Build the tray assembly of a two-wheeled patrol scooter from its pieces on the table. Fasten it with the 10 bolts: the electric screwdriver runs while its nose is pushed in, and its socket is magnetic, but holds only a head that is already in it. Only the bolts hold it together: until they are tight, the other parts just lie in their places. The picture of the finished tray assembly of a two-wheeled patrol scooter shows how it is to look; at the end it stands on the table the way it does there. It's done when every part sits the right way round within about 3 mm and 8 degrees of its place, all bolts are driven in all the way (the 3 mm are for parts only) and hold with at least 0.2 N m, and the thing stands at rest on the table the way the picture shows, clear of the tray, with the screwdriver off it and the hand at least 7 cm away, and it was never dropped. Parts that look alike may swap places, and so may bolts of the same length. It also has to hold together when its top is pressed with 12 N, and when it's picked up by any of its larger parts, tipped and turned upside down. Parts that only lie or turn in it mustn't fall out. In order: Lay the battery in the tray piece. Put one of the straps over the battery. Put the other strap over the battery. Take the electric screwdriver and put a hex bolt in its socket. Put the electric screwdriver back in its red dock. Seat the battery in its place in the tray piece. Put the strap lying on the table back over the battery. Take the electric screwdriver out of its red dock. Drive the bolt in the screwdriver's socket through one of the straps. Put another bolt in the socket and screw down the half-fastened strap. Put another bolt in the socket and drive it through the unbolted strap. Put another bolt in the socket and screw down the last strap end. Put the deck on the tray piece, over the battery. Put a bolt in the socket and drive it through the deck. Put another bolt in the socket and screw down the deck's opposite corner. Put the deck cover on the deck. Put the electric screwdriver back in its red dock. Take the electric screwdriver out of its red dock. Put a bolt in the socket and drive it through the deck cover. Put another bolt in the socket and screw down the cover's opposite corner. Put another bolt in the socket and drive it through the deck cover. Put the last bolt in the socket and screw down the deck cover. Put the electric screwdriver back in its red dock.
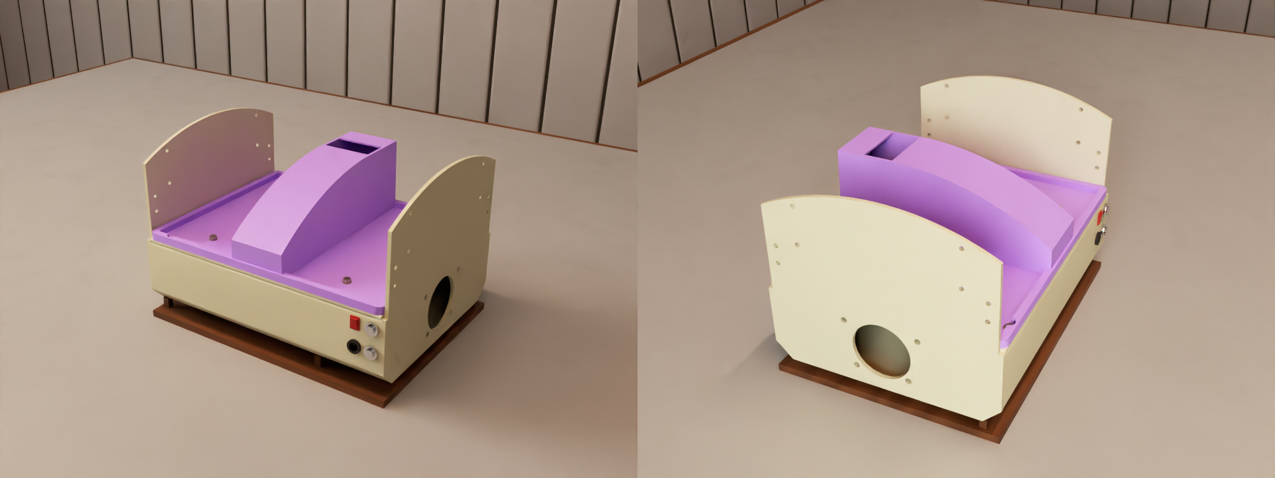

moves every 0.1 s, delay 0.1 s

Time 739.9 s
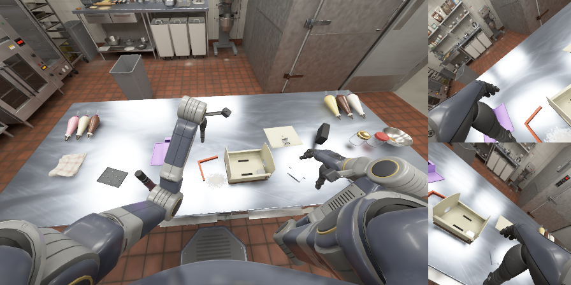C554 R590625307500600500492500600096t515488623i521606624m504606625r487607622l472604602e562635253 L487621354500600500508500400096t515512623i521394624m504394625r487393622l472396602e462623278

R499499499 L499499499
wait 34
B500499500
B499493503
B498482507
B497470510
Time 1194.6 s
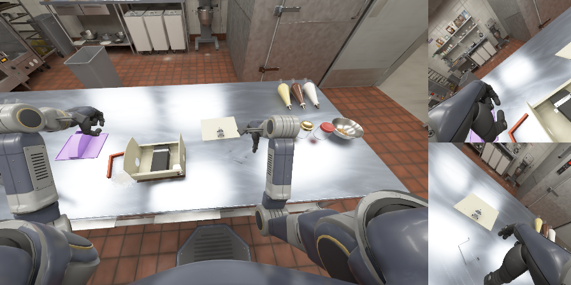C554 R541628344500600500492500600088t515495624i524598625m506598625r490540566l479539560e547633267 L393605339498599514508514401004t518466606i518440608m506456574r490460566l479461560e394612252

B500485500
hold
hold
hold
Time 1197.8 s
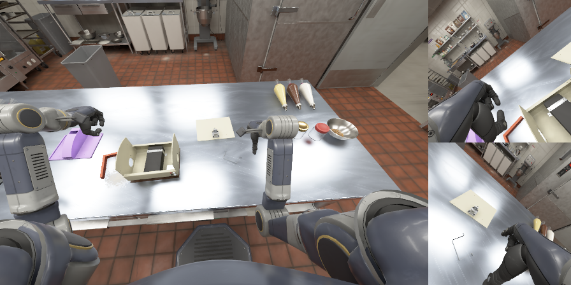C554 R540630344506600501483500599071t515488623i515604624m506544575r490540566l479539560e549634265 L393605339499599514508514401004t518466606i518440608m506456574r490460566l479461560e395612252

R481520492506473483500t500502501i501500500
R480521491508472483500i501500500
R481522491510472484500t500501500i500499500
R483523491512472485500t500502501
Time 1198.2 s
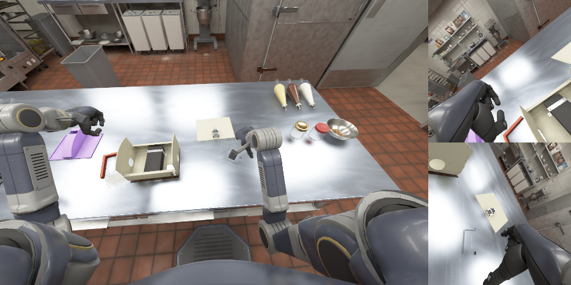C554 R532638341528594518446500584068t515490624i516601625m506544575r490540566l479539560e552636251 L393605339499599514508514401004t518466606i518440608m506456574r490460566l479461560e395612252

R483522491514472486500
R484521490515471488500
R485520491515473490500
R488516493513479493500
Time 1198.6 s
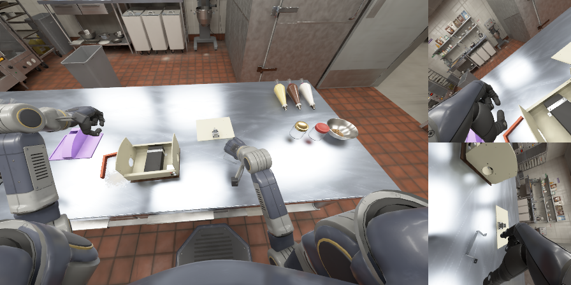C554 R525648339531581550415500552065t515491624i515598626m506544575r490540566l479539560e557635233 L393605339499599514508514401004t518466606i518440608m506456574r490460566l479461560e395612252

R492511496510485496500
R497505498505492498500
hold
hold
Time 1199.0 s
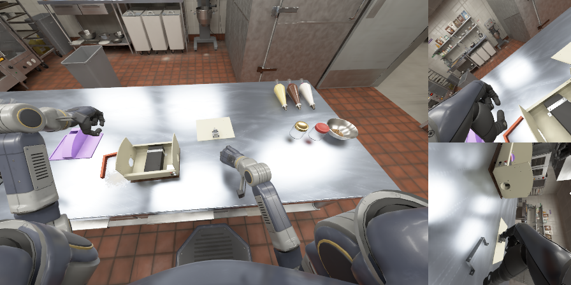C554 R521651338525572565407500536065t515491624i515598626m506544575r490540566l479539560e558634228 L393605340499599514508514401004t518466606i518440608m506456574r490460566l479461560e395612252

hold
hold
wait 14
R500500500
R500505502500501500500
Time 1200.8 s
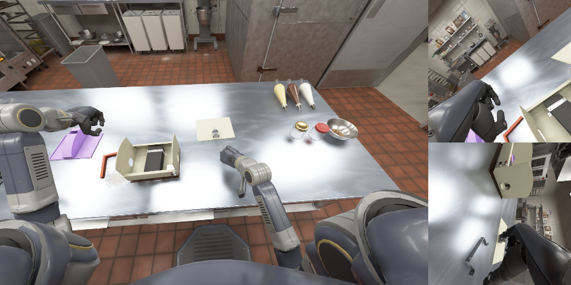C554 R521651338525572564407500536065t515491624i515598626m506544575r490540566l479539560e558634228 L393605340499599514508514401004t518466606i518440608m506456574r490460566l479461560e395612252

R501512505500503500500
R501518508501504500500
R501523509501505501500
R501523507500504501500
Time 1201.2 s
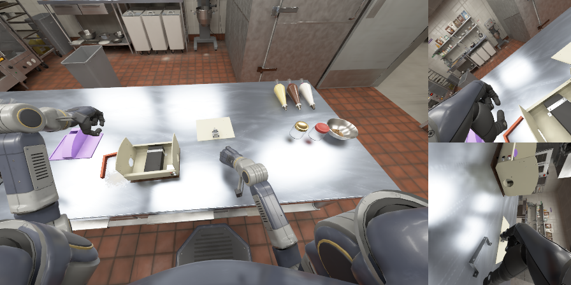C554 R521658341528572563408500540065t515491624i515598626m506544575r490540566l479539560e558634229 L393605340499599514508514401004t518466606i518440608m506456574r490460566l479461560e395612252

R501521503500502500500
R501517500
R501513499
R501507499
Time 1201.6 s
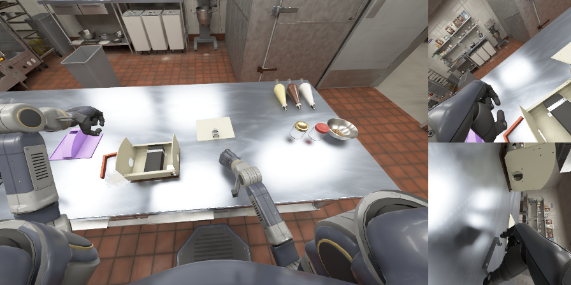C554 R521667342530572562410500543065t515491624i515598626m506544575r490540566l479539560e558634229 L393605340499599514508514401004t518466606i518440608m506456574r490460566l479461560e395612252

hold
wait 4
Rt500502500i500503499
Rt500506500i500499499
Rt500506500i500499499
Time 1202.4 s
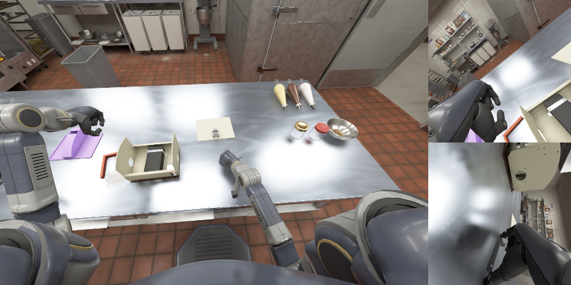C554 R521668342530572563410500543061t515494624i515597626m506544575r490540566l479539560e558634229 L393605340499599514508514401004t518466606i518440608m506456574r490460566l479461560e395612252

Ri500501499
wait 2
Rt500502500i500507498
Rt500511501i500497500m500500498r500500499l500500499
Rt500520501i500487501m500500497r500500497l500500497
Rt501525500i501482502m500500497l501500497
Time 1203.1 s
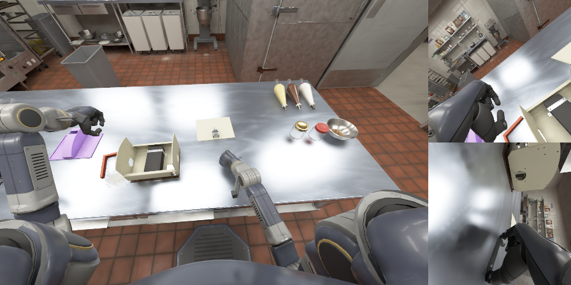C554 R521668342530572563410500543052t515501625i515592627m506544573r490540565l479539559e558634229 L393605340499599514508514401004t518466606i518440608m506456574r490460566l479461560e395612252

Rm500500497r500500497
Rt501525499i500485501m500500497r500500497l501501497
Rm500500497
Ri500485501m500500497r500500497l500500498
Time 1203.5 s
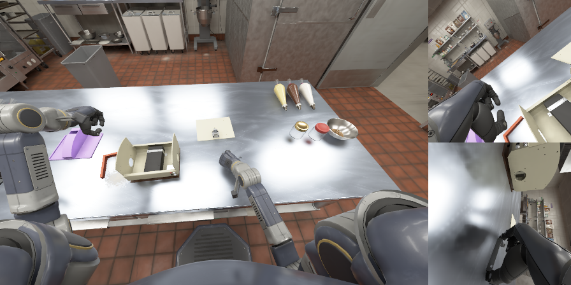C554 R521668342530572563410500543051t515501625i515591628m506544569r490540561l479540555e558634229 L393605340499599514508514401004t518466606i518440608m506456574r490460566l479461560e395612252

Rm500500497r500501497l500500498
Rm500500497l500500498
Rm500500497r500501498l500501498
Rm500500497r500501498
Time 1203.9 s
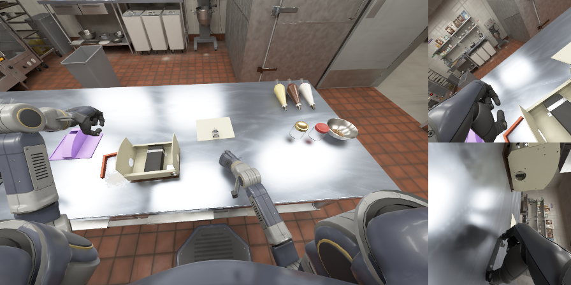C554 R521668342530572563410500543051t515501625i515591628m506544565r490541558l479540552e558634229 L393605340499599514508514401004t518466606i518440608m506456574r490460566l479461560e395612252

Rm500501498l500501499
Rr500501499
R501497500499500501500m500501499r500501499l500501499
R502492501496500502500
R502487502488501506500
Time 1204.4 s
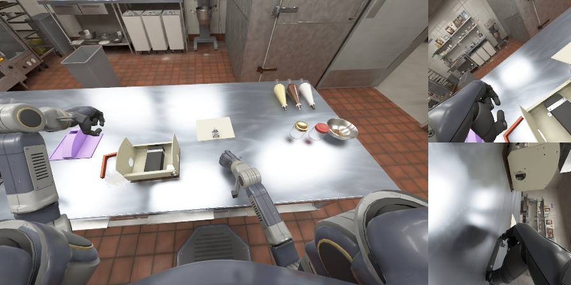C554 R521667343529573561410500543052t515501625i515591628m506545563r490542556l479541551e557635231 L393605340499599514508514401004t518466606i518440608m506456574r490460566l479461560e395612252

R503485503480501510500
R503485505474500513500
R503486505469500515500
R504488505467500516500
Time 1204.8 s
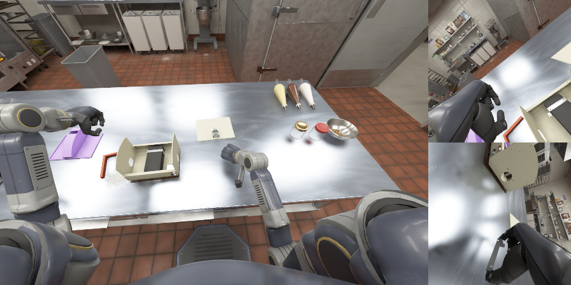C554 R522662343516593534410500544052t515501625i515591628m506545563r490543556l479542551e552636249 L393605340499599514508514401004t518466606i518440608m506456574r490460566l479461560e395612252

R504490505466500517500
R504492505466500517500
R504495506467500516500
R504497506467500516500
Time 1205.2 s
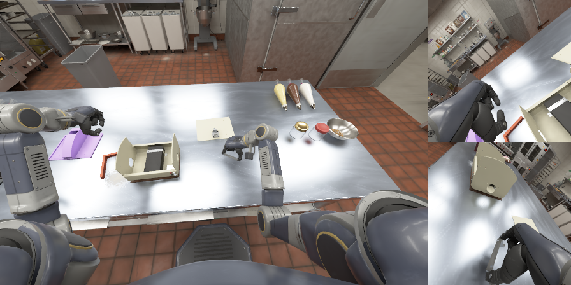C554 R522658344491598483410500543052t515501625i515591628m506545563r490543556l479542551e550631274 L393605339499599514508514401004t518466606i518440608m506456574r490460566l479461560e395612252

R504499505468500516500
R504502504472500514500
R503505503476500511500
R502506500486500507500
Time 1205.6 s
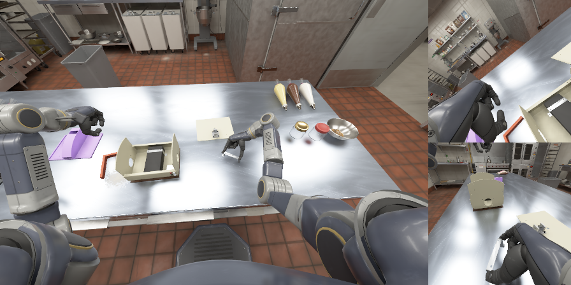C554 R523658344471576441410499543052t515501625i515591628m506545563r490543556l479542551e553620292 L393605339499599514508514401004t518466606i518440608m506456574r490460566l479461560e395612251

R501507498495501502500
R500507498
R500505498
R501503499
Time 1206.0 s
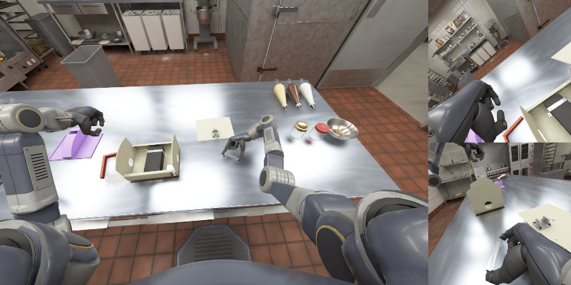C554 R522660344468569435410500544052t515501625i515591628m506545563r490543556l479542551e553619294 L393605339499599514508514401004t518466606i518440608m506456574r490460566l479461560e395612252

hold
hold
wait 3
Rt500521500i500487501
Rt500509501i500495501
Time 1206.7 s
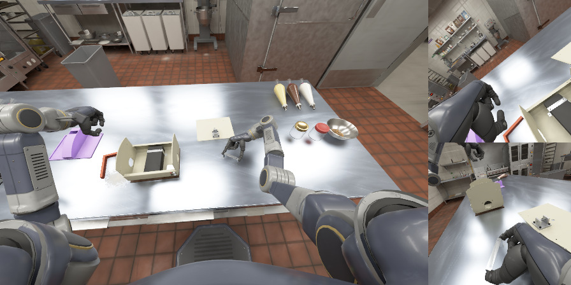C554 R523660345468569435410500544052t516501625i516591628m506545563r490543556l479542551e553619294 L393605339499599514508514401004t518466606i518440608m506456574r490460566l479461560e395612252

Rt500499500i500501500
Rt500498500i500503499
Rt500497500i500504499
Rt500497500
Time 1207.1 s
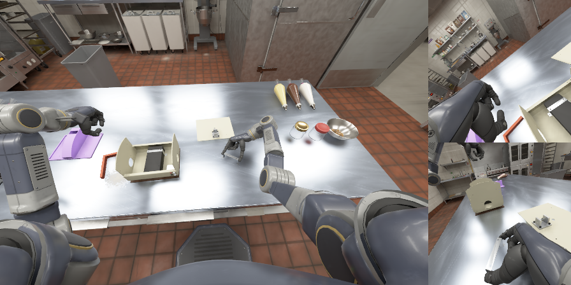C554 R523661344468569435410500544055t516498624i516591628m506545563r490543556l479542551e553619293 L393605339499599514508514401004t518466606i518440608m506456574r490460566l479461560e395612252

Rt499491499i499508498m500499504r500500503l500499503
Ri499511497m500498507r500499504
Rt499495499i499511497m500498507r500498507l500498506
Ri500508498m500500506
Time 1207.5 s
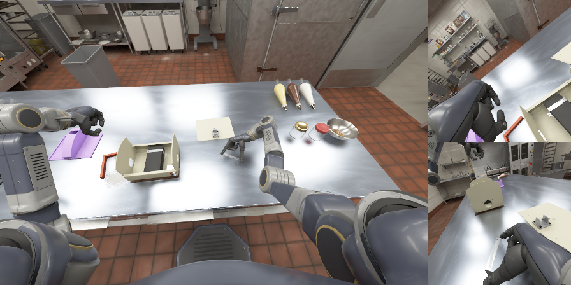C554 R523661344468569435410500544067t515489623i515599626m506543569r490541560l478540554e553619293 L393605339499599514508514401004t518466606i518440608m506456574r490460566l479461560e395612252

Rm500500505r500500503l500500503
Rr500500503l500500503
Rm500500502
hold
hold
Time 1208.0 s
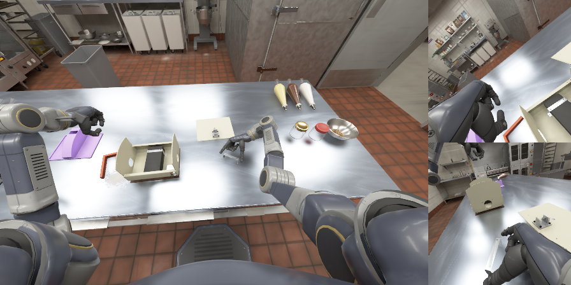C554 R523661344468569435410500544069t515489623i515604624m506543574r490541565l478539559e553619293 L393605339499599514508514401004t518466606i518440608m506456574r490460566l479461560e395612252

hold
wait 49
R500499498504499498500
R499498497510499495500
R499497495517500492500
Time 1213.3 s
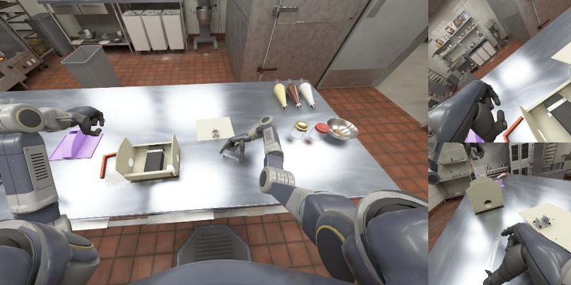C554 R523661344471573438410500543069t515489623i515604624m506543574r490541566l478539559e552622290 L393605339499599514508514401004t518466606i518440608m506456574r490460566l479461560e395612251

R499497493524499489500
R498496492527499487500
R497496492528499487500
R498497493525499489500
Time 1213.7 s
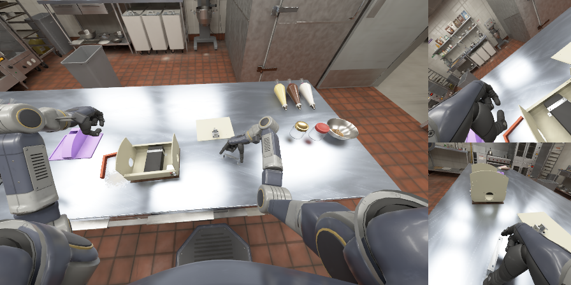C554 R522661343486594469410500543069t515489623i515604624m506543574r490541566l478539559e550631274 L393605339499599514508514401004t518466606i518440608m506456574r490460566l479461560e395612252

R498498494520499491500
R499499496513499494500
hold
R501499500501500500500
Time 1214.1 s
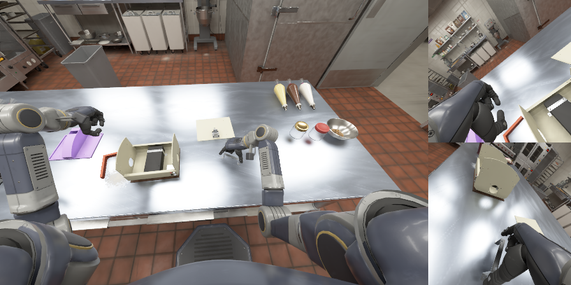C554 R522660342498600495409500542069t515489623i515604624m506543574r490541566l478539559e551634265 L393605339499599514508514401004t518466606i518440608m506456574r490460566l479461560e395612252

hold
hold
hold
Rt500502501i500497501
Rt500505501i500495501
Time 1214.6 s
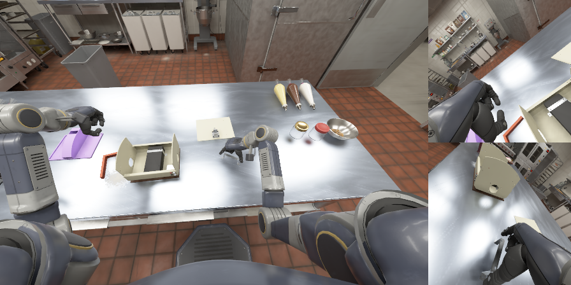C554 R522660342498600495409500542069t515490624i515603624m506543574r490541566l478539559e551634265 L393605339499599514508514401004t518466606i518440608m506456574r490460566l479461560e395612252

Rt500511503i500490503m500500499r500500499l501500499
Rt500519503i500483503m500500497r500500497l501500497
Rt500524502i500477502
Rt500519500i500481501m500500497r500500497l500500497
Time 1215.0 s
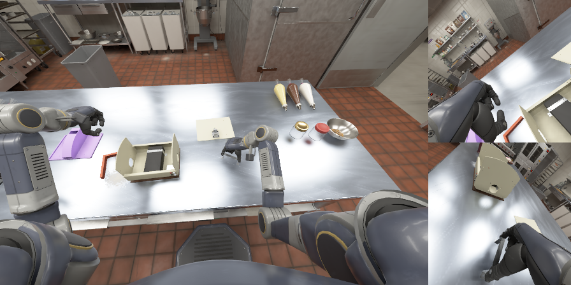C554 R522660342498600495409500542050t515502626i515591627m506543572r490541563l479540557e551634265 L393605339499599514508514401004t518466606i518440608m506456574r490460566l479461560e395612252

Rt501518500i501483501m500500497r500500497l500500498
Rt501519500i501483500m500500497l500500498
Rm500500497r500500497l500501498
Rm500500497l500501498
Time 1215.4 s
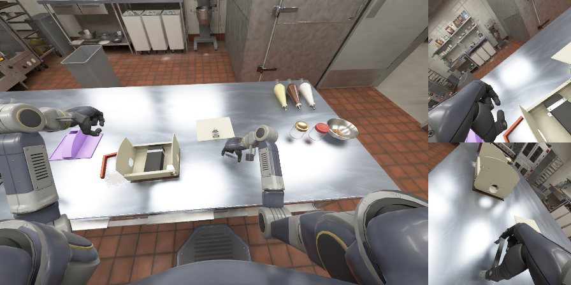C554 R522660342498600495409500542048t515503626i515590627m506544568r490540560l479540554e551634265 L393605339499599514508514401004t518466606i518440608m506456574r490460566l479461560e395612252

Rm500500497r500501497l500501498
Rt500518500m500500497l500501498
hold
Rm500501498r499501499l500501499
hold
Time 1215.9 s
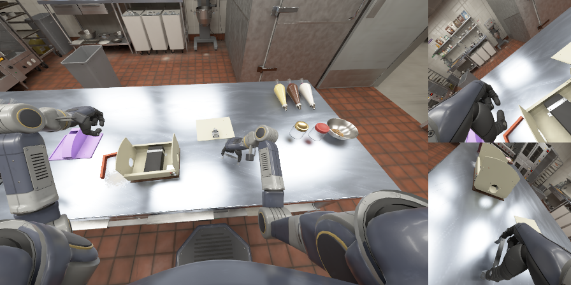C554 R522660342498600495409500542049t515503626i515590627m506544564r490542557l478542552e551634265 L393605339499599514508514401004t518466606i518440608m506456574r490460566l479461560e395612252

Rm500501499
Rr500501499l500500499
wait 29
Rt501518500
hold
hold
R501496499
R501491499
R500483500
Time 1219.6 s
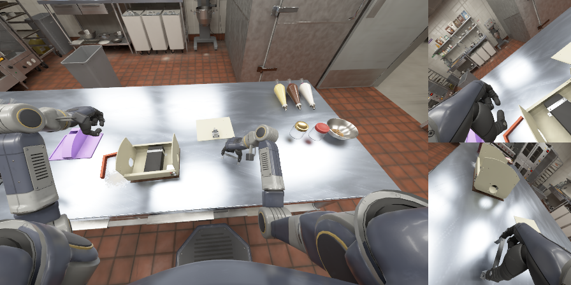C554 R522658342498600495409500542049t515503626i515590627m506545563r490543556l478542551e550634265 L393605339499599514508514401004t518466606i518440608m506456574r490460566l479461560e395612252

R498475501
R497467499500499500500
R496461497
R495456497500499500500
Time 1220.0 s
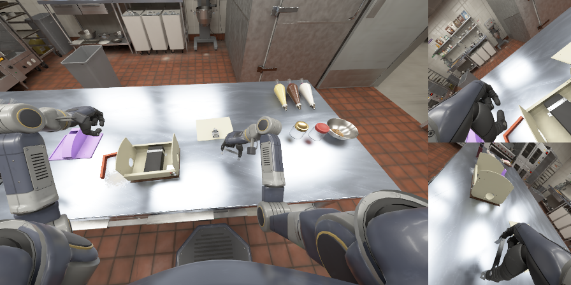C554 R520644342498600495409500541049t515503626i515590627m506545563r490543556l478542551e550632271 L393605339499599514508514401004t518466606i518440608m506456574r490460566l479461560e395612252

R494453497
R495452498499499500500
R497452499
R492453498500498500500e499481531
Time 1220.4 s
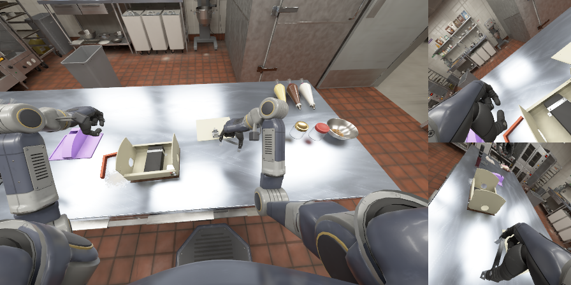C554 R518623341498600495408500540049t515503626i515590627m506545563r490543556l478542551e548626284 L393605339499599514508514401004t518466606i518440608m506456574r490460566l479461560e395612252

R484456496500496500500e512480531
R474466494500495500500t501520500i501482500e517481527
R463478493500494501500e512483522
R455488491500493501500e507485518
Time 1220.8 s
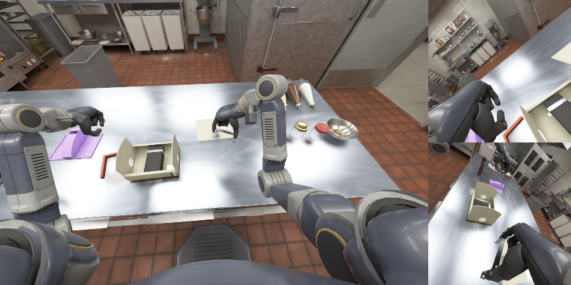C554 R506608339499600495405500533049t515503626i515590627m506545563r490543556l478542551e553618295 L393605339499599514508514401004t518466606i518440608m506456574r490460566l479461560e395613252

R453495490499492501500e504486515
R452499490499492501500
R452499491500492501500e483489510
R452499492501492501500
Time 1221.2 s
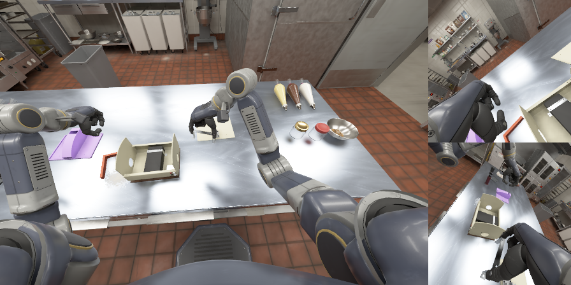C554 R484607335500600494402501521049t515503626i515590627m506545563r490543556l478542551e550612301 L393605339499599514508514401004t518466606i518440608m506456574r490460566l479461560e395612252

R453500492501492501500
R453499491500492501500
R453498490500492501500
R452499489501492501500
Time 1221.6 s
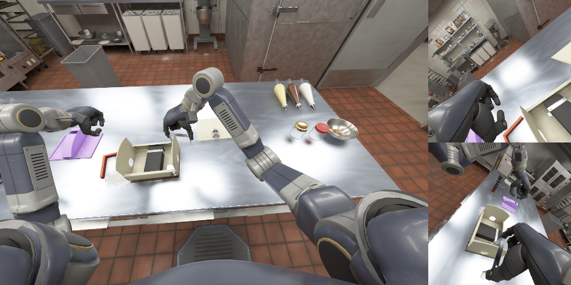C554 R463607331500600494400501508049t515503626i515590627m506545563r490543556l478542551e538606305 L393605339499599514508514401004t518466606i518440608m506456574r490460566l479461560e395612252

R451500490501492501500
R451502491500492501500
R453506491500492501500
R458516492501493501500
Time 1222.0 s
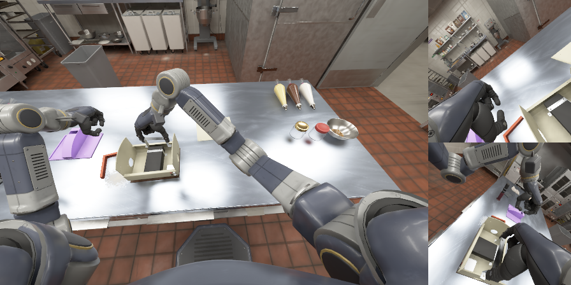C554 R441608327501600494400501496049t515503626i515590627m506545563r490543556l478542551e524598305 L393605339499599514508514401004t518466606i518440608m506456574r490460566l479461560e395612252

R465527493501494501500
R476536494500496501500
R486542496500498501500
R491547497501498501500
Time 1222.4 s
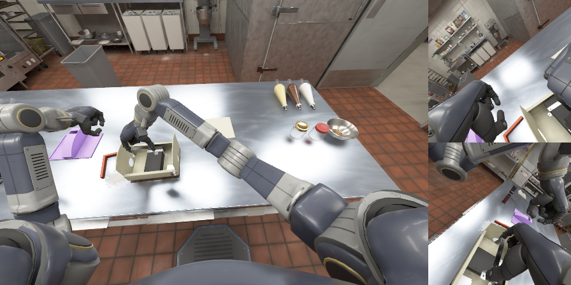C554 R429623325501600494401501489049t515503626i515590627m506545563r490543556l478542551e518599301 L393605339499599514508514401004t518466606i518440608m506456574r490460566l479461560e396612252

R493547498
R495540498
R497531498500499501500
R499517499
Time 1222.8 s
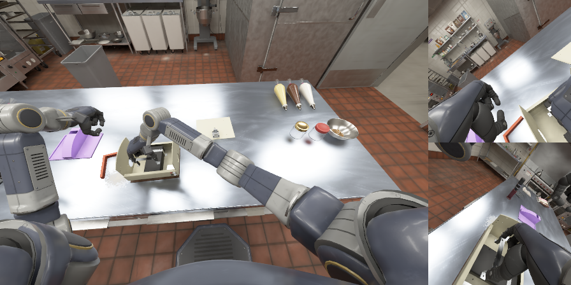C554 R426641325501600494401500487049t515503626i515590627m506545563r490543556l478542551e517603297 L393605339499599514508514401004t518466606i518440608m506456574r490460566l479461560e396612252

R501505499
hold
hold
hold
hold
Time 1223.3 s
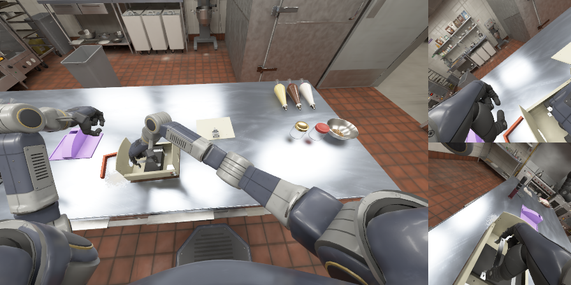C554 R426643325501600494401500487049t515503626i515590627m506545563r490543556l478542551e518604296 L393605339499599514508514401004t518466606i518440608m506456574r490460566l479461560e396612252

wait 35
R502500500501501500500
R504501500502501500500
R506503500502502500500
R506505500502502500500
R505506500502502500500
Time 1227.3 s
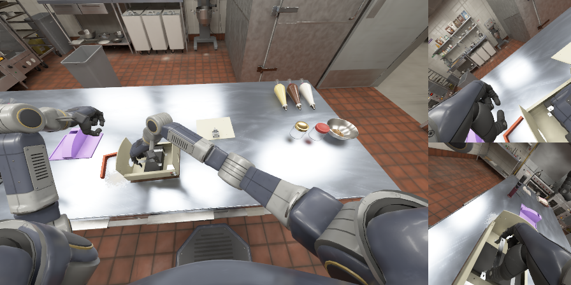C554 R427644325501600497401500489049t515503626i515590627m506545563r490543556l478542551e520606296 L393605339499599514508514401004t518466606i518440608m506456574r490460566l479461560e396612252

R503506500
R502509500
R501513499
R501516499
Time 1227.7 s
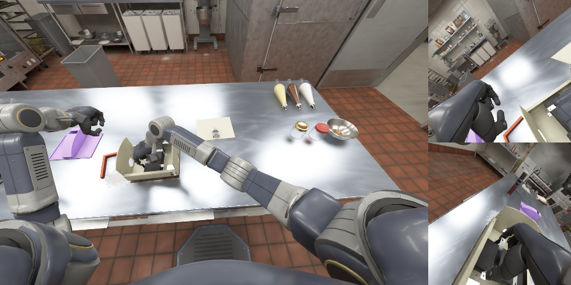C554 R428648326501600498400500490049t515504626i515590627m506545563r490543556l478542551e520608295 L393605339499599514508514401004t518466606i518440608m506456574r490460566l479461560e396612252

R502515499
R502513499
R501511499
R501507499
